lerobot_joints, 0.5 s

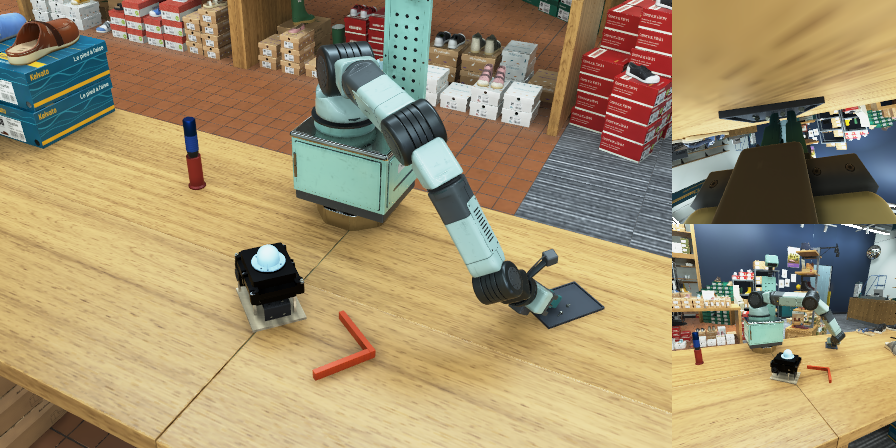R joints -46 83 22 68 41 52 46, 135 539 21, -73 37 -57, -45 -89 0, 11. Camera 1320 670 973, -72 -40 -57, -48 88 0
{"j1.pos": -46.2, "j2.pos": 82.8, "j3.pos": 22.3, "j4.pos": 67.5, "j5.pos": 41.4, "j6.pos": 52.1, "j7.pos": 46.3, "grip.pos": 12}

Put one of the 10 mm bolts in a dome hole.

{"j1.pos": -45.9, "j2.pos": 82.5, "j3.pos": 22.6, "j4.pos": 67.4, "j5.pos": 41.0, "j6.pos": 53.3, "j7.pos": 45.8, "grip.pos": 12}
